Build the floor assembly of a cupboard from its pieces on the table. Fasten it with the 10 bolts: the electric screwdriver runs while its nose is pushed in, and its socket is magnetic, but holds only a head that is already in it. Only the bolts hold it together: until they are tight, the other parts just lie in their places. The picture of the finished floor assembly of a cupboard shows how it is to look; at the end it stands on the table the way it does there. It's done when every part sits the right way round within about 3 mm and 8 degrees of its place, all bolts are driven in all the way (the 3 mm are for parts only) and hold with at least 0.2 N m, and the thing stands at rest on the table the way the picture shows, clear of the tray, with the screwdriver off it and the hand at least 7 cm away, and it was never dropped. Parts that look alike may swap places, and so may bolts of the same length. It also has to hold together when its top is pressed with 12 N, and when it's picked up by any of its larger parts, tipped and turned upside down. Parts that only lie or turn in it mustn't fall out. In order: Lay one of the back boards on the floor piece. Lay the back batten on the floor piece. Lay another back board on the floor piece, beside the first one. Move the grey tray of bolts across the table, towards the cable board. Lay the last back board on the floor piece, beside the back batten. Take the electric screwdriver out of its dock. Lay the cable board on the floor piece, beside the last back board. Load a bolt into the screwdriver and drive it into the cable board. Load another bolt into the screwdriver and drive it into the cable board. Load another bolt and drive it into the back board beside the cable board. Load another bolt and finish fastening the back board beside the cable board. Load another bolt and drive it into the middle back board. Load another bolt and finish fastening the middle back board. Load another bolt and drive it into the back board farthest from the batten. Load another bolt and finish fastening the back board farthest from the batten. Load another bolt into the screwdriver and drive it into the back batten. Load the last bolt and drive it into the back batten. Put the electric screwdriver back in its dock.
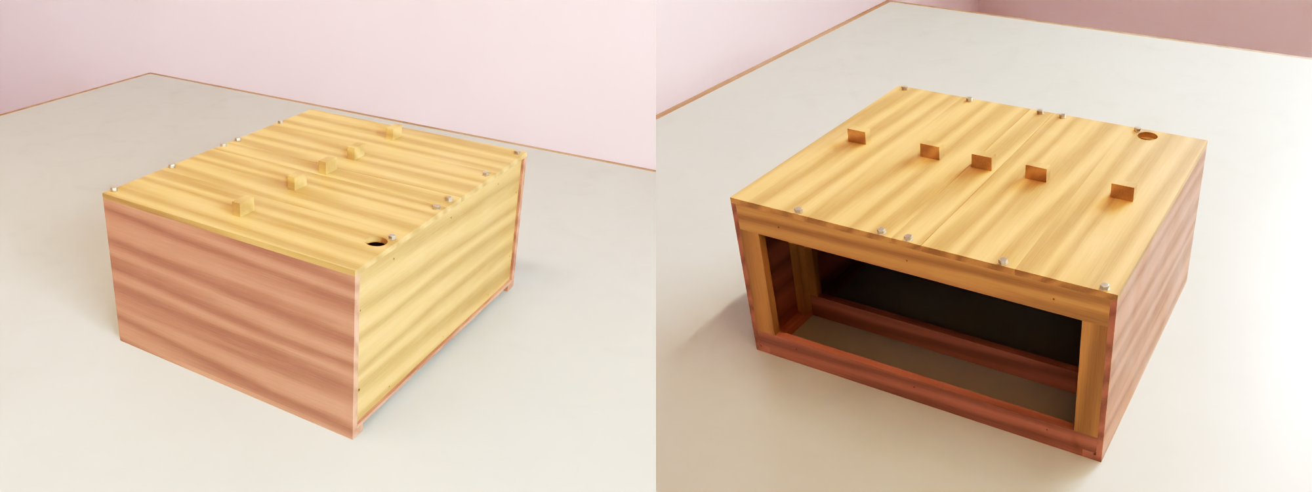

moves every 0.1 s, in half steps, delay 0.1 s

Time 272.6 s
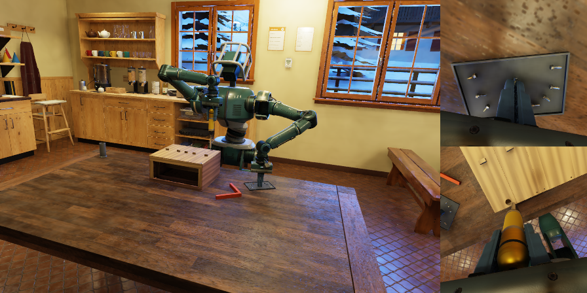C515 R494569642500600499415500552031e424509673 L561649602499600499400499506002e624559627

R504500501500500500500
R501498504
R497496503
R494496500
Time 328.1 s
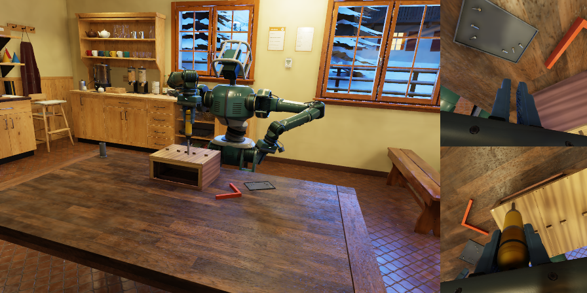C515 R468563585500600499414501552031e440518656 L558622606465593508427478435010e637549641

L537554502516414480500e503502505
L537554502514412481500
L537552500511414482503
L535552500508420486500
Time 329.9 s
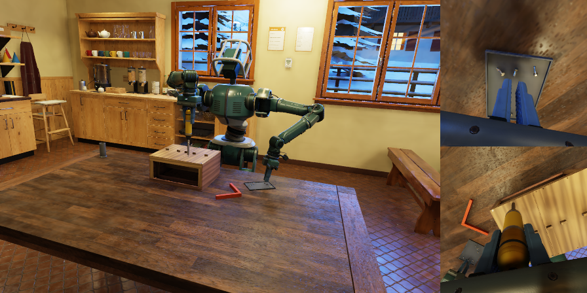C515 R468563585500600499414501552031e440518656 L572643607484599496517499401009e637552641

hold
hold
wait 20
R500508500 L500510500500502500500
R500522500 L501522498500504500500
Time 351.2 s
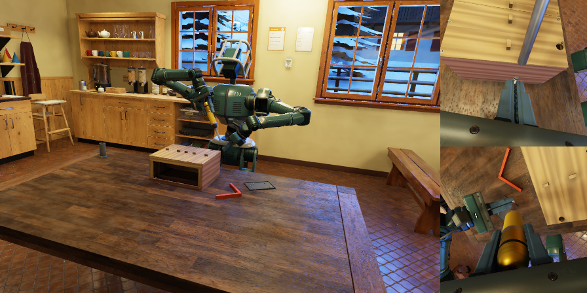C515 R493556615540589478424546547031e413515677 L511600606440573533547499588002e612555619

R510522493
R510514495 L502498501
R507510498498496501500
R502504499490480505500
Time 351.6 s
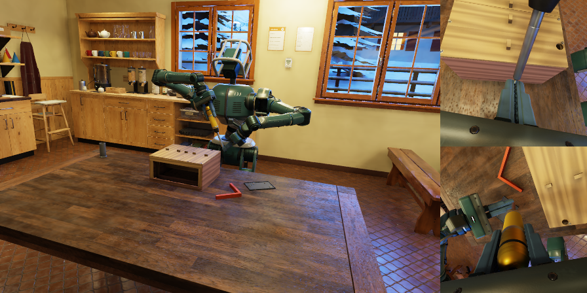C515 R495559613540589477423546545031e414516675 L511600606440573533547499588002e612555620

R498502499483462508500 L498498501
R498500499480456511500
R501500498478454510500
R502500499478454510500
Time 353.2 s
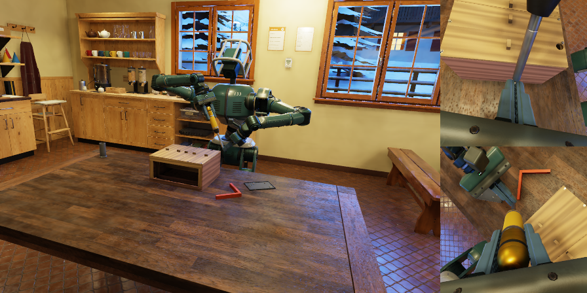C515 R495560616540589478422521440031e413523672 L511600606440573533547499588001e612555619

hold
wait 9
R498496501
hold
hold
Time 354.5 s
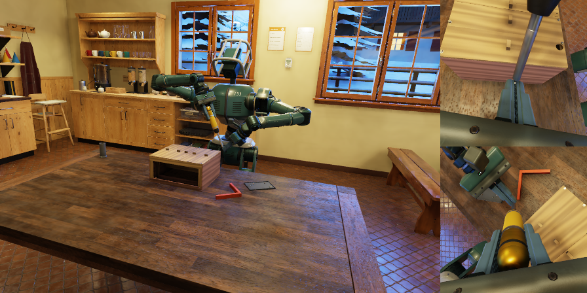C515 R495560616541589478422521441031e412523672 L511600606440572533547499588001e612555619

hold
hold
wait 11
L500502500500500500514
L500502500500500500509
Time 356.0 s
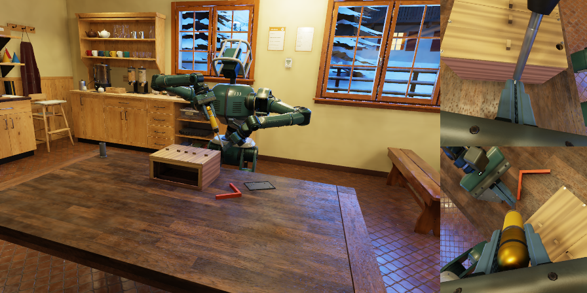C515 R495560616541589478422521441031e412523672 L511600606440573533547499588006e612555619

hold
hold
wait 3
R499494502
R498490501
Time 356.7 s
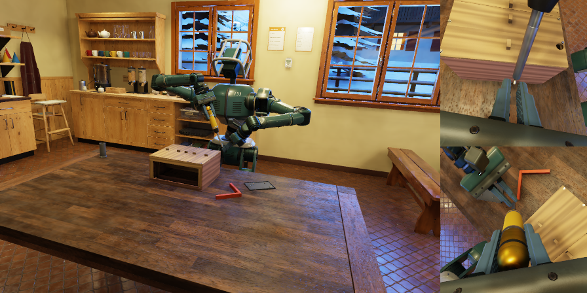C515 R495560616540589478422521441031e412523672 L511600606440572533547499588010e612555619

R493482504
R490478507
R483482516501500502500 L502498499
R473492528504500507500 L509498496
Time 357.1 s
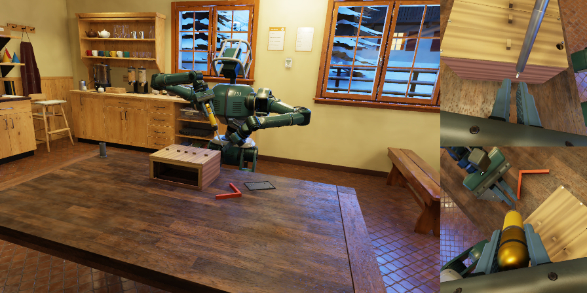C515 R492556618540589478422520441031e411522674 L511600606440572533547499588010e612555619

R461496541505500510500 L521508500505492491500
R452498553506500514500 L536524506510480480500
R446498559508500515500 L553538511513468468500
R445500561510500517500 L571548514517456461500
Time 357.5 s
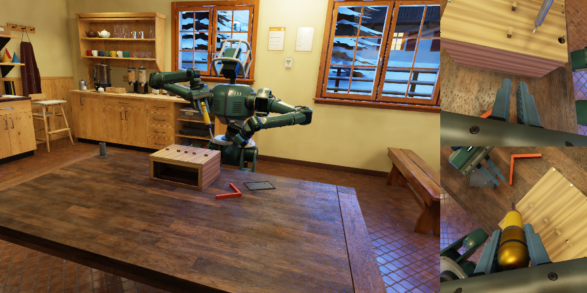C515 R483556628531594483420516442031e406521681 L518605607446578530534488593010e616553622

R445500561510500517500e477490543 L582554511517446457500
R446500559510500517500 L588558511515442456500
R446500559510500517500 L587556510513440456500
R446502559510500517500 L587558510510438457504
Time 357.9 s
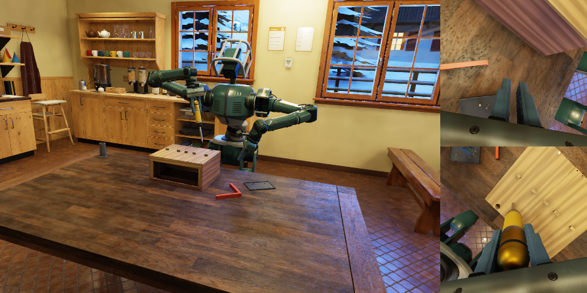C515 R471557641519598489419509442031e401519691 L535617609462590520487473595010e624551627

R446506559510500517500 L587556510507436460500
R447506560510500517500 L588556513503436461500
R450506558510500515500e483502543 L589554515500434465497
R454506553510500515500 L591554516495432465500
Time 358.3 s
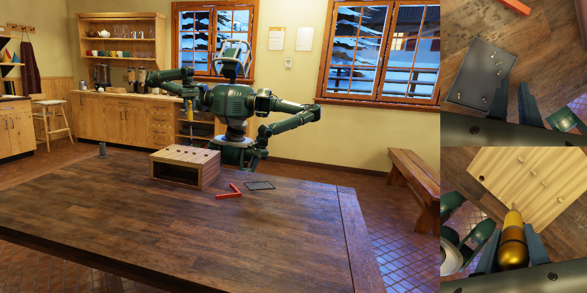C515 R460558653506600496418503443031e397520700 L554629610481598509439481577011e630551633

R466512538507500510500 L583552514494438469500
R482520520503500505500 L570550510493446475500
R492518506501500502500 L546542507494464484500
L520534504496484493500
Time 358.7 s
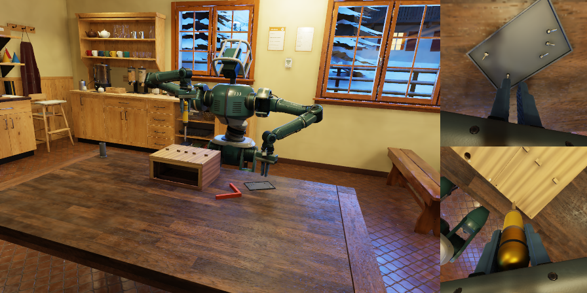C515 R456562659501600499418500443031e395522704 L569640612497600501412497548011e634553638

L504522499499494498500
hold
hold
hold
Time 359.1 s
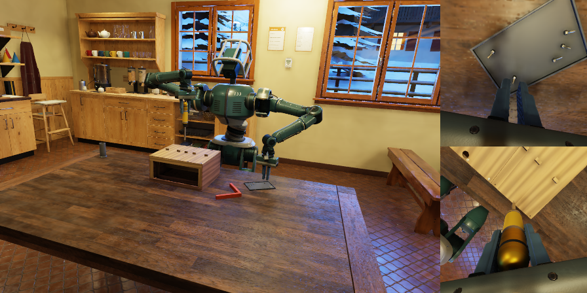C515 R456562658501600499418500443031e395522704 L569643612498600500411498546011e633554637

hold
hold
hold
hold
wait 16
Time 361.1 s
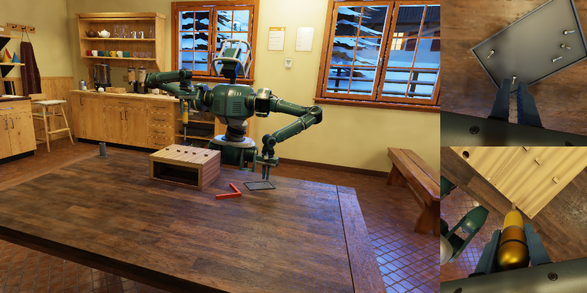C515 R456562658501600499418500443031e395522704 L569643612498600500411498546011e633554637

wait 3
R499508502 L500510500500498500500
R499518502 L498520499500494500500
R498524499 L498524499
R498522499 L498522499500496500500
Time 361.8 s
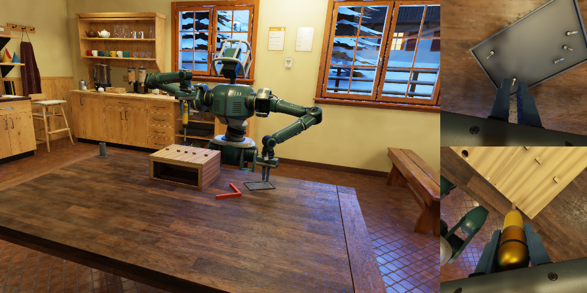C515 R455565659501600499418500443031e395524704 L569645612498600500410499544011e632556636

R499518502 L500518500
R499510502 L500514500
R500506500 L500508500
R500504500
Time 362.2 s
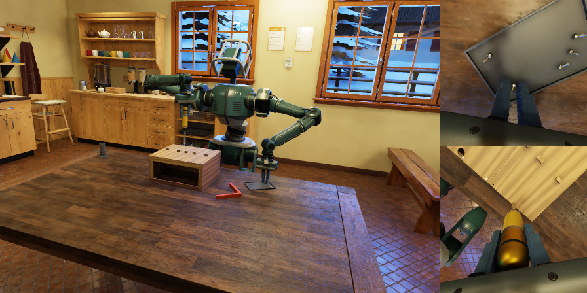C515 R455569659501600499418500443031e394525704 L569649612498600500410499543011e631557635

R500504500 L500500500
R500500500
hold
L500500500500500500495
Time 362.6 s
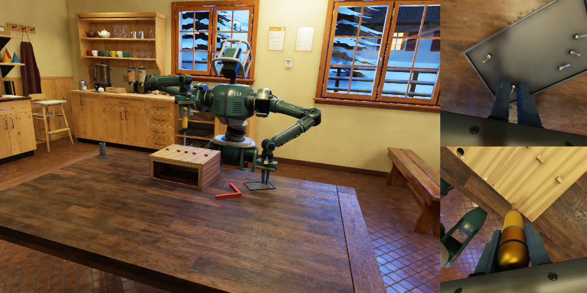C515 R455570659501600499418501443031e394526704 L569649612498600500409499542011e631557635

hold
hold
hold
L500500500500500500497
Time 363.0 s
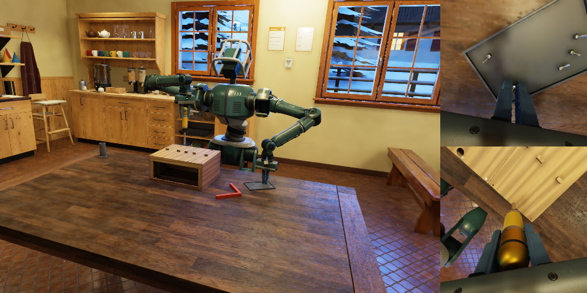C515 R455569659501600499418501443031e394526704 L569649612498600500409499542007e631557635

hold
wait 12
R502500501 L499498496
L501496490
L499496487
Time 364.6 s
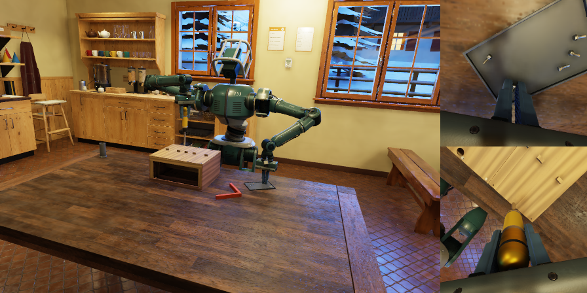C515 R455570659501600499418500443031e394526704 L569649611498600500409499542006e631557635

R500502500 L501498490
R500504500 L501502490
R500504500 L500504492500500500506
R498502499 L499504496
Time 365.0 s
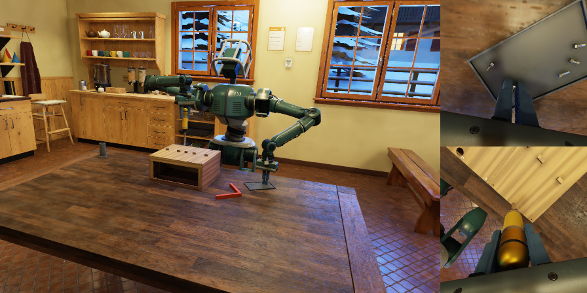C515 R455570659501600499418500443031e394526704 L569649609498600500409499542008e631557634

hold
R499500498
R501500496 L500498500
R503500497 L500494500
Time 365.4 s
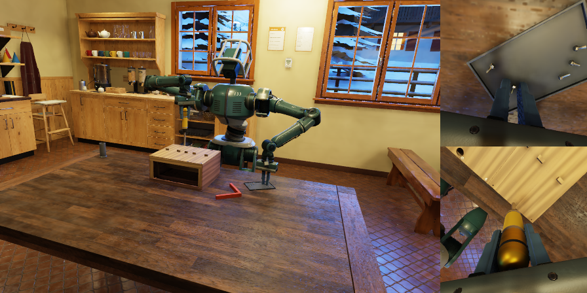C515 R455570658501600500418501443031e394526703 L569649609498600500409499543012e630557634

L501490502
R502500501 L501488502
R502500501 L500488500
R504500501 L500488500
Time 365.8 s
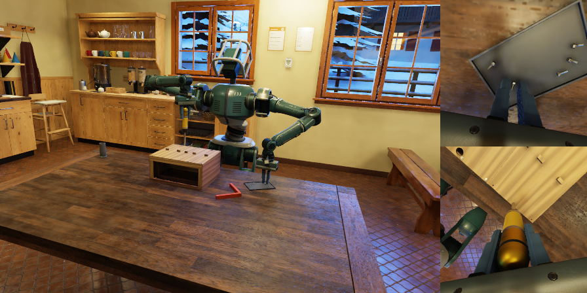C515 R456570658500600500418500443031e394526703 L569647609498600500409499542012e631556635

L503490503
R502500501 L505490505
R499500502 L504492507
L504492507
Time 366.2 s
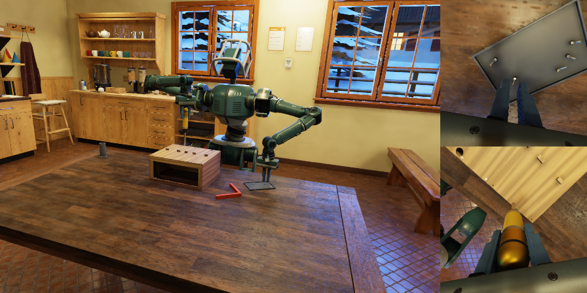C515 R456570659500600499418500443031e394526703 L570645610498600500409499543012e633555636

L504492507
R500502500 L503494505
R500504500
R501506498
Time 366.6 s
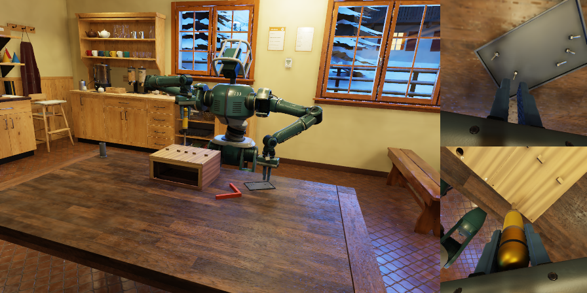C515 R456571659500600499418500443031e394526703 L570643611498600500409499542012e634555637

R501508498
R500508500
R500510500
hold
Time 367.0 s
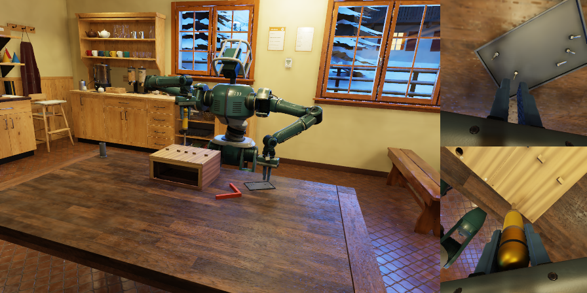C515 R456571659500600499418500443031e394526703 L570644611498600500409499542012e634555637

R500508500
R500508500
hold
L500500500
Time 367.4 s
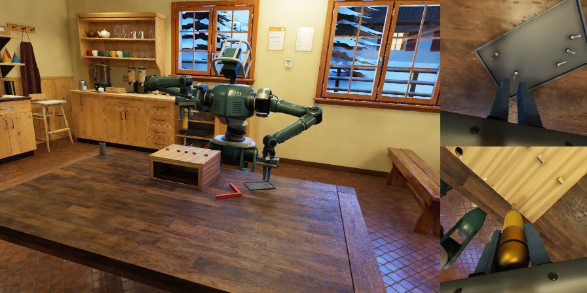C515 R456572659500600499418500443031e394526703 L570644611498600500409499542012e634555637

R498508499
hold
hold
R500508500
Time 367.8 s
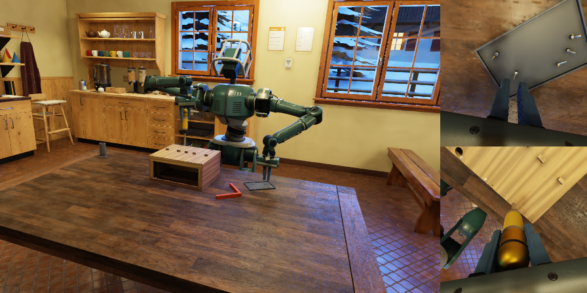C515 R456572659501600499418500443031e394527703 L570644611498600500409499543012e634555637

hold
R500510500
hold
hold
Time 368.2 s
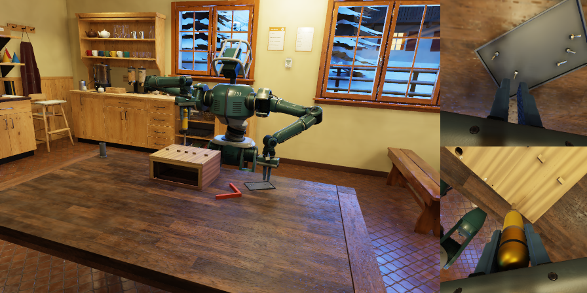C515 R456572659501600499418500443031e394527703 L570644611498600500409499542012e634555637

hold
R500510500
hold
R498510499
